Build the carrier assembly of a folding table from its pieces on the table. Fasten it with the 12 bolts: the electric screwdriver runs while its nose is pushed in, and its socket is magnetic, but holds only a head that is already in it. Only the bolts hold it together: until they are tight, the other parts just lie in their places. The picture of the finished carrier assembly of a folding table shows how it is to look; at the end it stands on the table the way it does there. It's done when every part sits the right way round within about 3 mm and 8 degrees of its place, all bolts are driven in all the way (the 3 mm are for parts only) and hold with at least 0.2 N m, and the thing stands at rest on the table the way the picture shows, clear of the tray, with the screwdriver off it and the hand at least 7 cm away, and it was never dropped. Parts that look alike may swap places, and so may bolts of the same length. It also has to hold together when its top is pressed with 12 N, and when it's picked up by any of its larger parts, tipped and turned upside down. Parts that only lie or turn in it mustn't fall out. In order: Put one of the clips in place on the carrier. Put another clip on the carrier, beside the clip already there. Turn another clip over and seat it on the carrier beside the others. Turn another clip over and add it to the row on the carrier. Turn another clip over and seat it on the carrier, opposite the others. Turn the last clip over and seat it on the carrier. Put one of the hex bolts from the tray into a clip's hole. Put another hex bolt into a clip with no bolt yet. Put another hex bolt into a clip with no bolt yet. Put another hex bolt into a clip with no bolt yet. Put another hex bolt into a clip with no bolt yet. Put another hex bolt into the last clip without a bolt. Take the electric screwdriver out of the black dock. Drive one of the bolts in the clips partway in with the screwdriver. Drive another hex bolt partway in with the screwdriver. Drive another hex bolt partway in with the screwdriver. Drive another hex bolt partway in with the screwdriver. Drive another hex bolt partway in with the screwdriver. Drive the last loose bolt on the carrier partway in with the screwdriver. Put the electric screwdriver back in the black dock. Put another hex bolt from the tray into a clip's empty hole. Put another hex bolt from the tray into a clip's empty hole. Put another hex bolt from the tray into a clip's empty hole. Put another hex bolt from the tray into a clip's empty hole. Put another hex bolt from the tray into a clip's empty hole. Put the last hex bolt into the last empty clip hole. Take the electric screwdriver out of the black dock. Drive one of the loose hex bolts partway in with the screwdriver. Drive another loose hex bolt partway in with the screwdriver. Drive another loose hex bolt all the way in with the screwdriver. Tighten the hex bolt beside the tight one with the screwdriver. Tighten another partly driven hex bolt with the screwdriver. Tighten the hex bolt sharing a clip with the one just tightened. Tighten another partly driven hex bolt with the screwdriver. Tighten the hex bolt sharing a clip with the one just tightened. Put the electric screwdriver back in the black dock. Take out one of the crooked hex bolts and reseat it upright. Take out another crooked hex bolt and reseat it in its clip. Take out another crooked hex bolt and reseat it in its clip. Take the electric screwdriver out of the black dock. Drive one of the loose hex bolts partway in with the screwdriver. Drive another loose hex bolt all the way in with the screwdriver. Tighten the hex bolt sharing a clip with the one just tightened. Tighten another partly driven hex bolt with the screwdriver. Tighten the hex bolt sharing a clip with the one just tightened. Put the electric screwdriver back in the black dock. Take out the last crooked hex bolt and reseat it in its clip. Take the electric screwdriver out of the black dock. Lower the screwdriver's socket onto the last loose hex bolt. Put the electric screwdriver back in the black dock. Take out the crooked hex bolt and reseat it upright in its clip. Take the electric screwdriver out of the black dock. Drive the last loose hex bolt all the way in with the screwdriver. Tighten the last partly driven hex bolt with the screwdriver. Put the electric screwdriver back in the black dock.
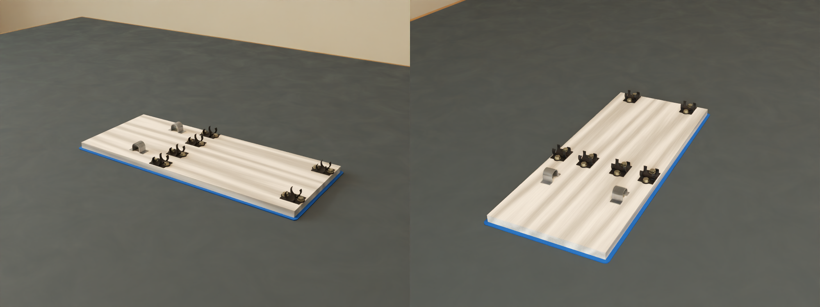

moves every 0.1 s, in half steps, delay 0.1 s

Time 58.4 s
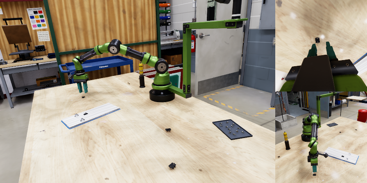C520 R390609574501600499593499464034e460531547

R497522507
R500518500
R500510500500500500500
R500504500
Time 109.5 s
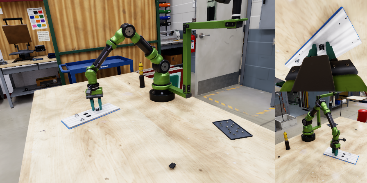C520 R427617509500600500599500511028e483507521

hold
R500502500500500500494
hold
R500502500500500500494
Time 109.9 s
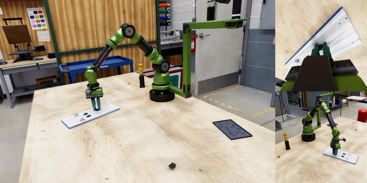C520 R427617509500600500599500511017e483507521

hold
hold
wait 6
R502498499
R502492499
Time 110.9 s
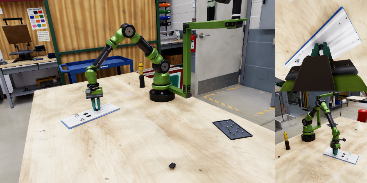C520 R427617509500600500599500511017e483507521

R500480500500498500500
R497468500500496500500
R492470496500484500500
R486484495500470500500
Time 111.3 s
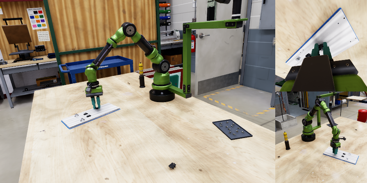C520 R427612509500600500599500514017e486505522

R479494495500452500500
R473498493500436500500
R469502488500426500500
R466502487500424500500
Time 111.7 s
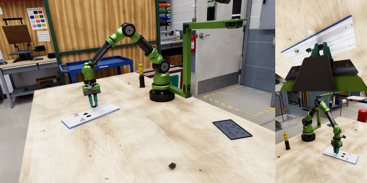C520 R422611507500600500586500551017e482507524

R467502489500422500500
R469500488500420500500
R469502485500420500500
R468502486500422500500
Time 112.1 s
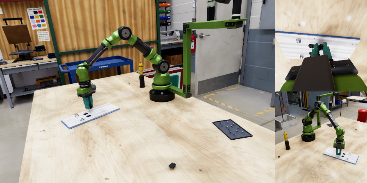C520 R415611504500600500544500590017e476512526

R469500488500422500500
R471500487498420501500
R469500485498420501500
R471500487501422502500
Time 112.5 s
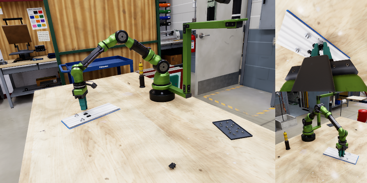C520 R409611501500600500487500599017e471517528

R475500489501430502500
R480500490500440500500
R485500493500458500500
R492502496500476500500
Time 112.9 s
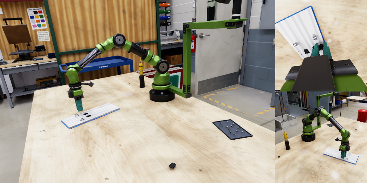C520 R404611499500600500442500581017e467521529

R496500498500490500500
hold
hold
hold
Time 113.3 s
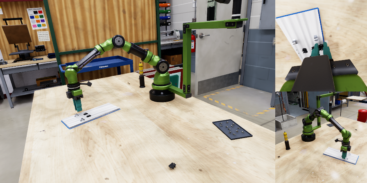C520 R403611499500600500437500577017e467521529

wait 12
R501502502
hold
R505506506
R510512510
R512516513
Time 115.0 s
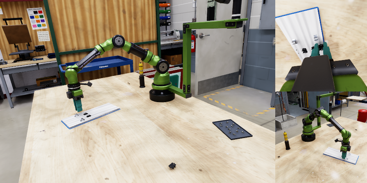C520 R403612500500600500437500577017e467521530

R509516513
R507512510
R505508506
R502508503
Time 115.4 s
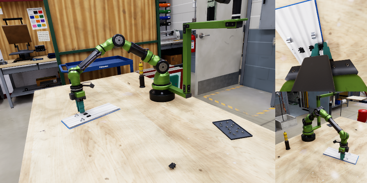C520 R405615502500600500437500577017e467520531

R500508500
R500506500
R500504500
R500502500
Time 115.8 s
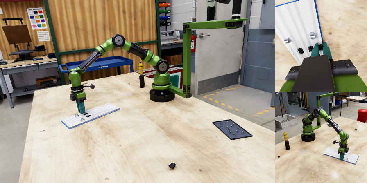C520 R406617502500600500437500577017e467521531

hold
hold
hold
Re503498490
hold
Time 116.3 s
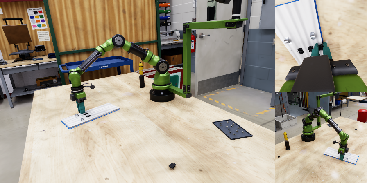C520 R406617502500600500437500577017e467521530

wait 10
R500502500500500500515
hold
hold
R500500500
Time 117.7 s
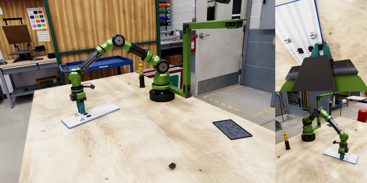C520 R406617502500600500437500577017e467521530

R500498500500500500504
R500498500500500500488
hold
hold
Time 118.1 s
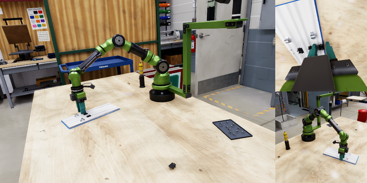C520 R406616502500600500437500577027e468520530

hold
hold
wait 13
R500500497
R502500496
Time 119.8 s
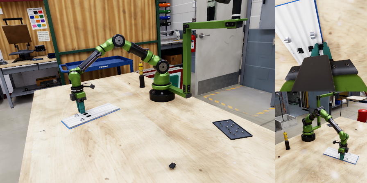C520 R406616502500600500437500577017e468520530

R504500495
R505500496
hold
hold
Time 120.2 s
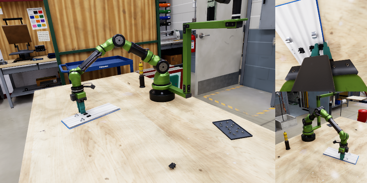C520 R406616502500600500437500577017e468520529

hold
hold
Re501500492
hold
hold
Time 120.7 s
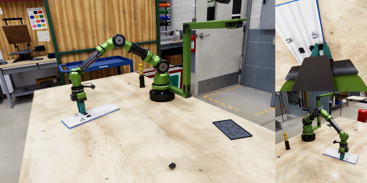C520 R406616501500600500437500577017e468520528

hold
hold
hold
hold
hold
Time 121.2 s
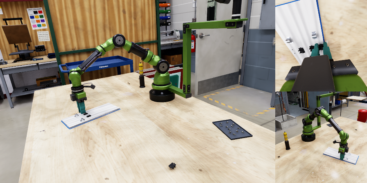C520 R406616502500600500437500577017e468520528

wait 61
R500500500500500500506
hold
hold
hold
hold
hold
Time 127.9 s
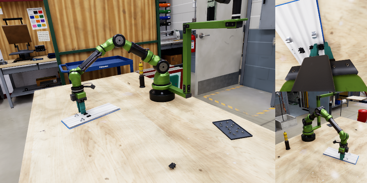C520 R406616502500600500437500577023e468520528

hold
R500494500
R500484500
R500472500500502500500
R500464507500506500500
R503470528502518499500
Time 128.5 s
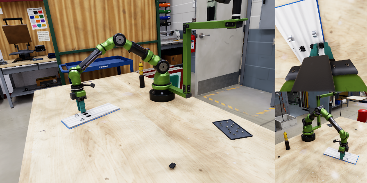C520 R406612502500600500437500578023e470517529

R508484551500534497500
R515492578500552497500
R517496599502568496511
R518498610501576494500
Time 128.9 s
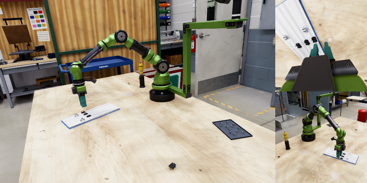C520 R408609515502600500463500593023e473512534

R522500612500578493500
R526498612501580494500
R530496609501580494500
R531496608498578494500
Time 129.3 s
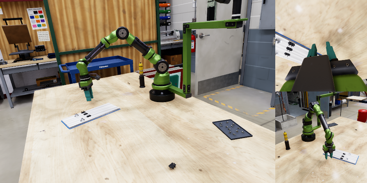C520 R413608538506600499521500598034e476508542

R531498608498578494500
R536498605496578495500
R541500604496580495500
R544502602496580495500
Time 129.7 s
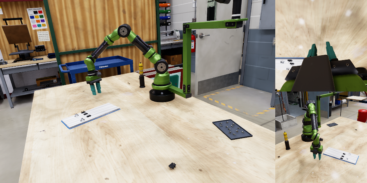C520 R421608561507599492572501569034e479506549

R544500599496578498500
R549498595496578498500
R552498593496578498500
R554500589494578499500
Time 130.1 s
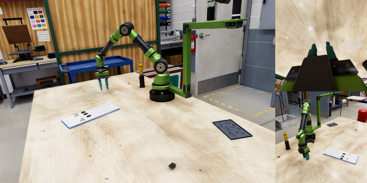C520 R431608582503599486599500517034e482504557

R558500587496578501500
R563498583496578501500
R567498582494580502500
R569498581495580504500
